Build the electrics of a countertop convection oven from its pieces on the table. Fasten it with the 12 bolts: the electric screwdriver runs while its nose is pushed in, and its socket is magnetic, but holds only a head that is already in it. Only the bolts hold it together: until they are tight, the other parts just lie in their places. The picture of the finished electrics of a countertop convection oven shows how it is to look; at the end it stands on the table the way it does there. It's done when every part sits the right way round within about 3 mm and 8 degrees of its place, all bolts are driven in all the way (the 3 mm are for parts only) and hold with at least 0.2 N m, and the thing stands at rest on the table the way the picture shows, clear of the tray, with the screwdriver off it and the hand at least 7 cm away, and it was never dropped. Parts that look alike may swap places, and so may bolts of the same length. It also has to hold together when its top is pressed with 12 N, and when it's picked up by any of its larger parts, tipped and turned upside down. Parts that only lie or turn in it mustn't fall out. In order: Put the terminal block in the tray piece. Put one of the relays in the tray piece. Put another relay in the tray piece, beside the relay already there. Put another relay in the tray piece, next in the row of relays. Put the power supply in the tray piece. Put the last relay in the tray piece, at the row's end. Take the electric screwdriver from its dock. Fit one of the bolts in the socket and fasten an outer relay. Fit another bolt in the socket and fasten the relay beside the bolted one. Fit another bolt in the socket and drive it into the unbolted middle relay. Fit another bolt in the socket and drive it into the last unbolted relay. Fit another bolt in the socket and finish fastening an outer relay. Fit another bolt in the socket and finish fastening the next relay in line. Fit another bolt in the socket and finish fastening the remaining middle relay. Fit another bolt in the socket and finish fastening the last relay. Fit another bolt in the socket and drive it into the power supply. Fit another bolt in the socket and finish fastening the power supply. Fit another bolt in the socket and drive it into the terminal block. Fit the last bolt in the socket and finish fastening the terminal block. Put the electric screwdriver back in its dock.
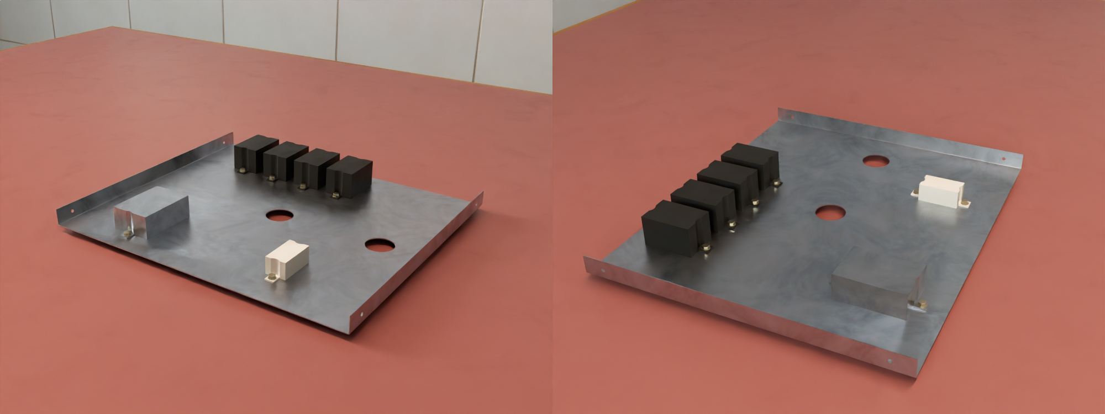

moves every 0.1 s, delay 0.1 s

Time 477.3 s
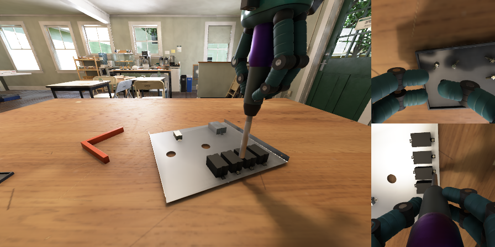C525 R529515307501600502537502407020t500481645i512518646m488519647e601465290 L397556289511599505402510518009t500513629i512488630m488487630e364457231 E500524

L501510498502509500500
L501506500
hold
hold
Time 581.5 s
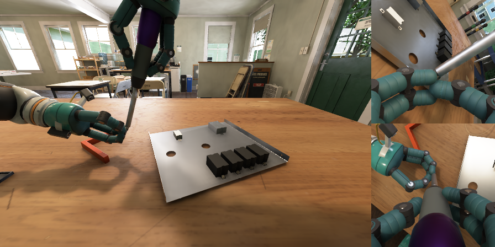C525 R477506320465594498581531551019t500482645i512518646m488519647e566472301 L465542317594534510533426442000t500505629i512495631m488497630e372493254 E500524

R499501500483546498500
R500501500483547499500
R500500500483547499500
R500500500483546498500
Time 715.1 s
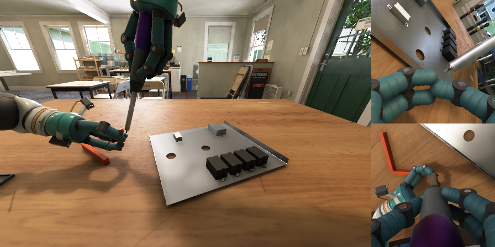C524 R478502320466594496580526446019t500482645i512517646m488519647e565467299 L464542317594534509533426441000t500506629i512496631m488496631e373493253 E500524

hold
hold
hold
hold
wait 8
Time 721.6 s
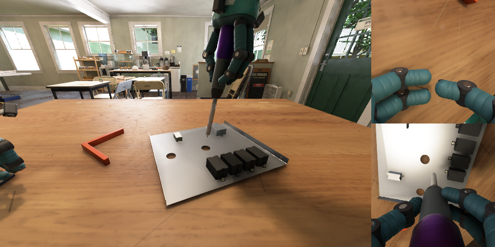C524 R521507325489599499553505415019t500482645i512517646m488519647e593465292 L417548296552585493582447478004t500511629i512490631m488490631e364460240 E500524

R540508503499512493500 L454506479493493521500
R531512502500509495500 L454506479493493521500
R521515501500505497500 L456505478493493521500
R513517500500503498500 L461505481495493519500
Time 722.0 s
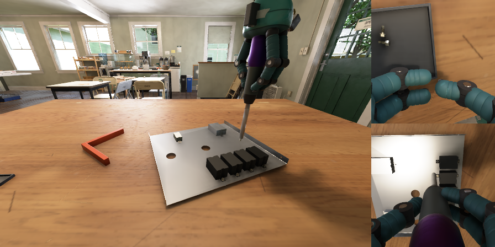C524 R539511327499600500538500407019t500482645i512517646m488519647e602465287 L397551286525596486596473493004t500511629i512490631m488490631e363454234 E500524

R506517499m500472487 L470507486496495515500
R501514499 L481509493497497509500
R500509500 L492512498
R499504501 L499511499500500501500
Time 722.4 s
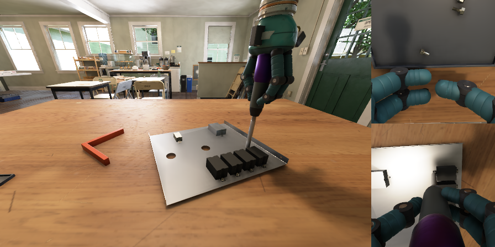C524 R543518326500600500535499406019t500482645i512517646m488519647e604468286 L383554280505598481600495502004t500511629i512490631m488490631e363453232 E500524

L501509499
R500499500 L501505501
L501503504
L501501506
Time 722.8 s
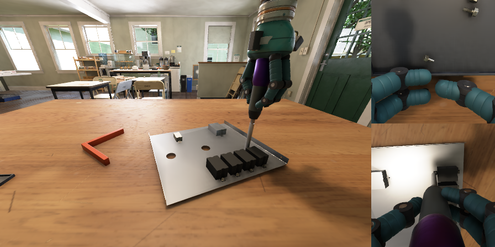C524 R542520327500600500535499406019t500482645i512517646m488519647e604468286 L383558280504598481600496502004t500511629i512490631m488490631e363455234 E500524

L500500506
L500500505
L500500504
L500500505
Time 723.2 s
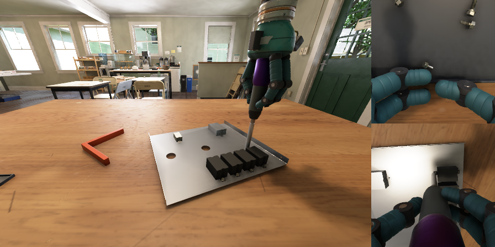C524 R543520327500600500535499406019t500482645i512517646m488519647e604468285 L383558282504598481600496502004t500511629i512490631m488490631e363456235 E500524

L500500505
L500500505
L500500504
L500498503
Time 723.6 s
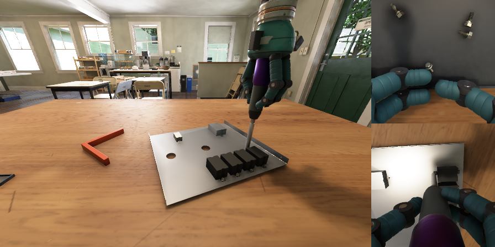C524 R543520327500600500535499406019t500482645i512517646m488519647e604468286 L383558284504598481600496502004t500511629i512490631m488490631e363458237 E500524

L500496502m500499500
L499492501501500500500t500501500
L498488500503500501500
L496482501507500502500t500502500i500498500m500498500
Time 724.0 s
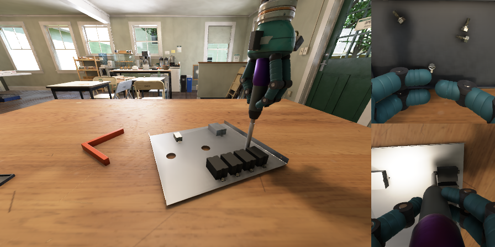C524 R543520327500600500535499406019t500482645i512517646m488519647e604468286 L383556285504598481600496501004t500511629i512490631m488490631e363457236 E500524

L495477503511500502500t500501500i500499500m500499500
L495479503511500502500t500502500i500497500m500498500
L496484501509500501500i500498500
L498491500505500500500
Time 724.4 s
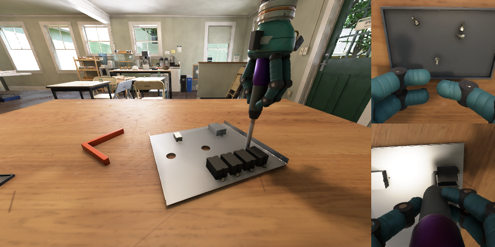C524 R543519327500600500535499406019t500482645i512517646m488519647e604468286 L381548287501600495600499501007t500513629i512489631m488489631e364449229 E500524

L499496500502500500500t500501500
L500499500
hold
hold
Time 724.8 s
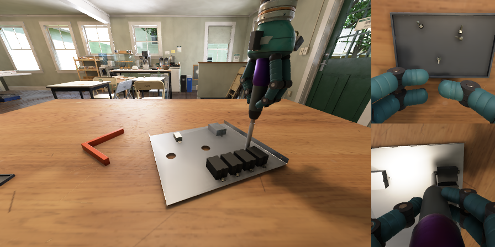C524 R543520327500600500535499406019t500482645i512517646m488519647e604468286 L380545287501600500600499501010t500514629i512487631m488487631e364446226 E500524

hold
hold
hold
hold
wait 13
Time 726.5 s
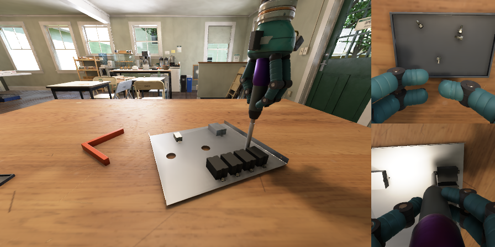C524 R543520327500600500535499406019t500482645i512517646m488519647e604468286 L380545287501600500600499501010t500514629i512487631m488487631e364446226 E500524

hold
hold
hold
hold
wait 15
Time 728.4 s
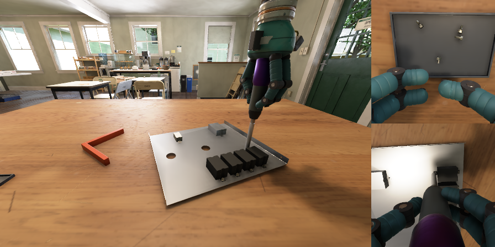C524 R543520327500600500535499406019t500482645i512517646m488519647e604468286 L380545287501600500600499501010t500514629i512487631m488487631e364446226 E500524

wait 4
L500500500500499500500
L501501499500497500500
L502501498500494500500
L504501498500492500500
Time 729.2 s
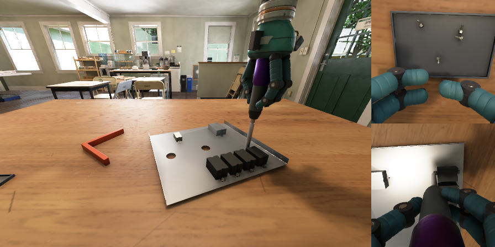C524 R543520327500600500535499406019t500482645i512517646m488519647e604468286 L380545287501600500600499504010t500514629i512487631m488487631e364446226 E500524

L504501498500491501500
L504502498500492500500
L503502498500494500500
L501501499500496500500
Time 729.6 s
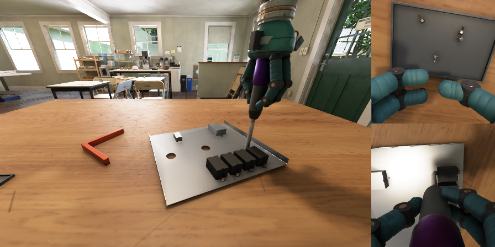C524 R543520327500600500535499406019t500482645i512517646m488519647e604468286 L382546286501600500599499517010t500514629i512487631m488487631e364446226 E500524

hold
hold
hold
hold
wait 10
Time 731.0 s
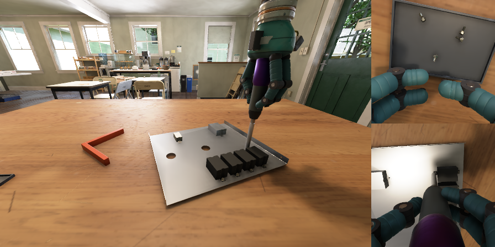C524 R543520327500600500535499406019t500482645i512517646m488519647e604468286 L382546286501600500598499519010t500514629i512487631m488487631e364446226 E500524

hold
hold
hold
hold
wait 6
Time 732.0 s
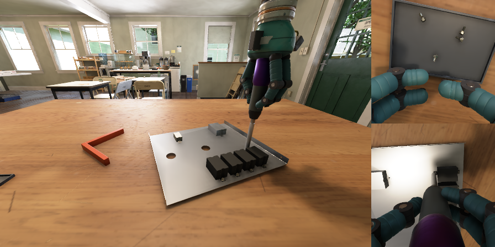C524 R543520327500600500535499406019t500482645i512517646m488519647e604468286 L382546286501600500598499519010t500514629i512487631m488487631e364446226 E500524

hold
hold
hold
hold
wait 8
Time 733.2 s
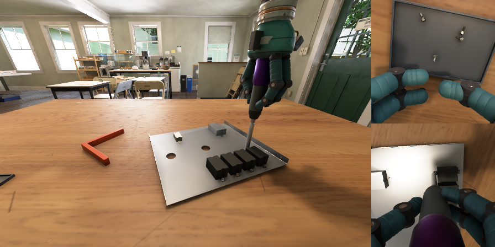C524 R543520327500600500535499406019t500482645i512517646m488519647e604468286 L382546286501600500598499519010t500514629i512487631m488487631e364446226 E500524

hold
hold
hold
hold
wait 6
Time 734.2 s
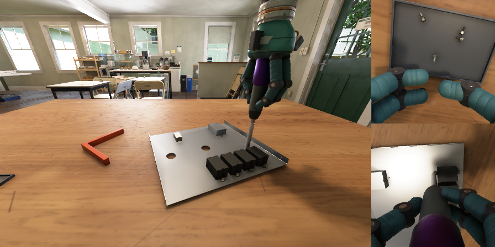C524 R543520327500600500535499406019t500482645i512517646m488519647e604468286 L382546286501600500598499519010t500514629i512487631m488487631e364446226 E500524

hold
hold
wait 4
R500499499
R501498496 L500503500
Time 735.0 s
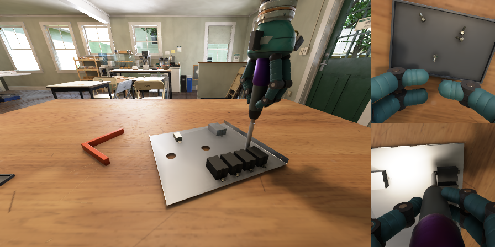C524 R543520327500600500535499406019t500482645i512517646m488519647e604468286 L382546286501600500598499519010t500514629i512487631m488487631e364446226 E500524

R503498495 L500508501t500499500
R502499496 L499513502
R501500498 L499517503i500501500
R500501500 L499519503
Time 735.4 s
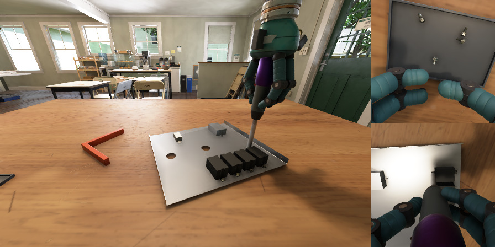C524 R543519325500600500535500406019t500482645i512517646m488519647e605468285 L382549286501600500598499519009t500514629i512487631m488487631e364448228 E500524

R500501500 L499517502
R500501500 L499513502
R501501500 L500509501500499500500
R500502500 L500506500
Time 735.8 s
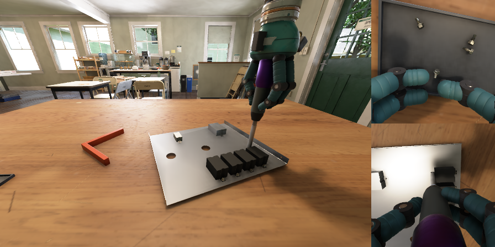C524 R543520325500600500535500406019t500482645i512517646m488519647e606469285 L382556287501600500598499519008t500513629i512488631m488487631e363452231 E500524

L499504500
R500500500 L499503500
L500502500
L501501500
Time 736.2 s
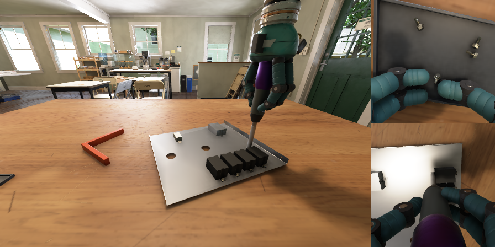C524 R543521325500600500535500406019t500482645i512517646m488519647e605469285 L382559287501600499598499520008t500513629i512488631m488487631e363454232 E500524

R500499500
hold
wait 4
L500500501
hold
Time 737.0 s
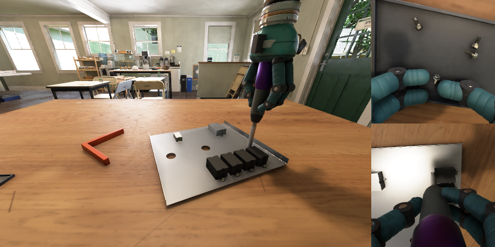C524 R543521325500600500535499406019t500482645i512517646m488519647e605469285 L382559287501600500598499520008t500513629i512488631m488487631e363454232 E500524

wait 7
L500501500
hold
hold
hold
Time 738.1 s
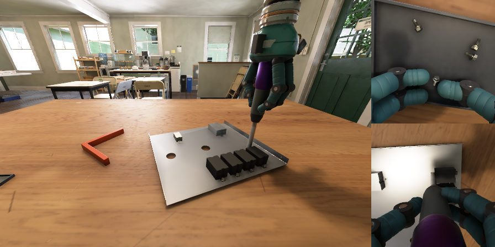C524 R543521325500600500535499406019t500482645i512517646m488519647e605469285 L382559288501600500598499520008t500513629i512488631m488488631e363454232 E500524

hold
Lm500501499
Lt500497500i500503500m500504500
Lt500495500i500505500m500505500
Li500505500m500505500
Lt500496500i500505500m500505500
Lt500501500i500502500m500502500
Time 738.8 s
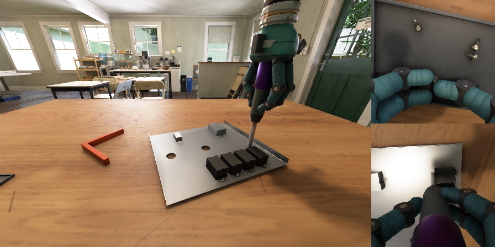C524 R543521325500600500535499406019t500482645i512517646m488519647e605469285 L382559288501600500598499520000t500509629i512492631m488493631e363454232 E500524

Lt500501500i500500499m500500499
hold
Lt500499500i500501500
hold
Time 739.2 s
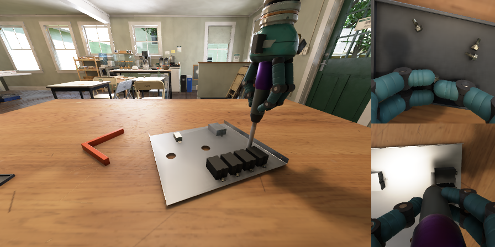C524 R543521325500600500535499406019t500482645i512517646m488519647e605469285 L382559288501600500598499520000t500509629i512493630m488494630e363454232 E500524

Lm500501500
hold
hold
hold
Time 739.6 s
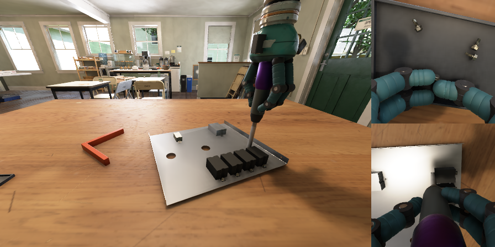C524 R543521325500600500535499406019t500482645i512517646m488519647e605469285 L382559288501600500598499520000t500509629i512494631m488494630e363454232 E500524

hold
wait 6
Lt500498499i500501499m500501500
Lt500497498i500502498m500502499
L500499500
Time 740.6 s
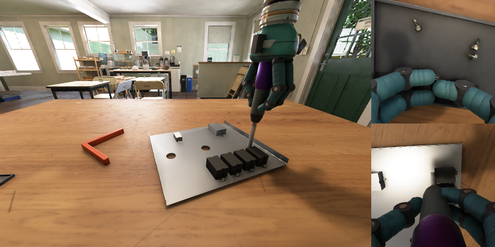C524 R543521325500600500535499406019t500482645i512517646m488519647e605469285 L382559288501600500598499520000t500508629i512494630m488495630e363454232 E500524

L501498500i500502499
L501496500t500498499
L500495499i500502500m500501500
L500493499t500499500i500501500
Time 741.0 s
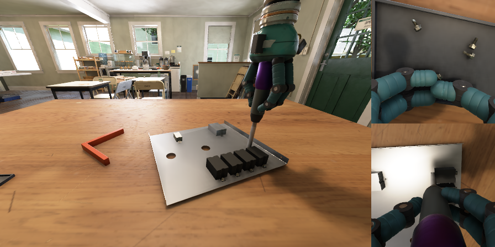C524 R543521325500600500535499406019t500482645i512517646m488519647e605469285 L382558288501600500598499520000t500506628i512496629m488496629e363454232 E500524

L499491499
L499490499
hold
hold
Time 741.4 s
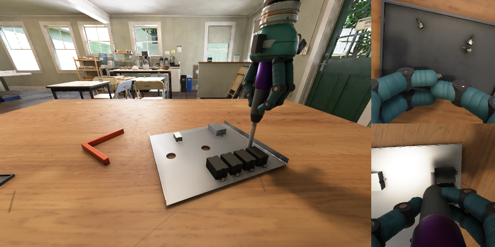C524 R543521325500600500535499406019t500482645i512517646m488519647e605469285 L382554287501600500598499520000t500506628i512496630m488496629e363451230 E500524

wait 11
Rm500471487
hold
hold
hold
hold
hold
hold
hold
hold
R499500501 L502499501501501500500
L505498502502502499500
R499501501i500477490 L510496503503503497500
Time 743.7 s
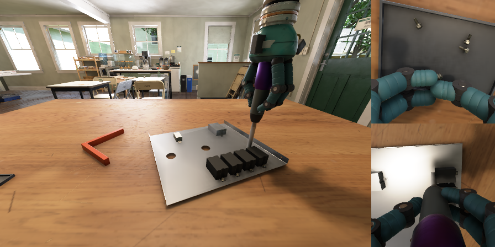C524 R543521326500600500535499406019t500482645i512517646m488519647e605469285 L383554288501600501598499519000t500506628i512496630m488496629e363451230 E500524

R500502500 L514495504504505496500
R500504500 L517493505505506495500
R500505501 L519493506506507494500
R500505502 L519493507506508493500
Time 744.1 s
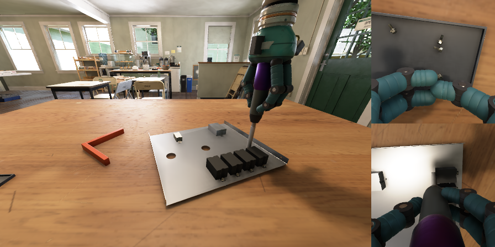C524 R543522326500600500535499406019t500482645i512517646m488519647e605469285 L389552290508599507599492511000t500506628i512496630m488496629e363450229 E500524

R500506501 L520494508506507493500
R499505500 L520494508506507493500
R498505499 L520493507506508493500
R499504498 L520493507506507493500
